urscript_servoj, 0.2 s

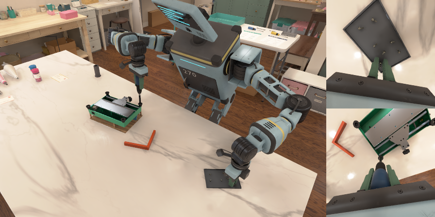R joints 138 41 -89 117 -75 95 -94, 439 -160 217, 2 0 -100, -17 -99 0, 34. L joints 108 69 -88 90 -95 79 -78, 512 471 15, 1 0 -100, -99 15 -1, 12. Torso joints 345. Base. Camera 1126 597 827, -61 -52 -60, -65 76 1
servoj([2.4021, 0.7212, -1.5613, 2.0352, -1.3083, 1.6537, -1.6433]) # right
rq_move(176) # right
servoj([1.8868, 1.2020, -1.5438, 1.5624, -1.6563, 1.3758, -1.3538]) # left
rq_move(226) # left
set_torso([0.345])
set_base([0.000, 0.000, 0.0000])

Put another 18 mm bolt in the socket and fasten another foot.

servoj([2.3999, 0.7213, -1.5617, 2.0344, -1.3072, 1.6514, -1.6441]) # right
rq_move(255) # right
servoj([1.8872, 1.1991, -1.5464, 1.5605, -1.6607, 1.3812, -1.3519]) # left
rq_move(240) # left
